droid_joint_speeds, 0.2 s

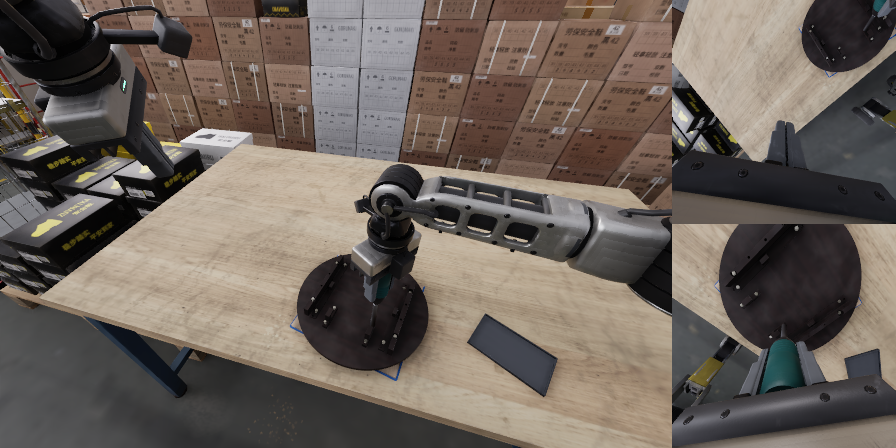R joints 79 15 -89 90 -100 88 26, 431 -6 165, 0 1 -100, 75 -66 0, 36. L joints 119 71 -87 124 -85 101 -12, 385 297 408, 37 8 -93, -83 -42 -37, 0. Torso joints 446. Base. Head 11 40. Camera 123 16 569, 75 15 -64, 19 -98 0

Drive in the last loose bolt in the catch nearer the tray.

[0.08, 0.00, 0.06, 0.05, 0.07, 0.09, 0.03, 0.76, 0.00, 0.01, 0.00, 0.01, 0.00, 0.00, 0.00, 0.95, 0.000, 0.000, 0.000, 0.00, 0.00, 0.00]
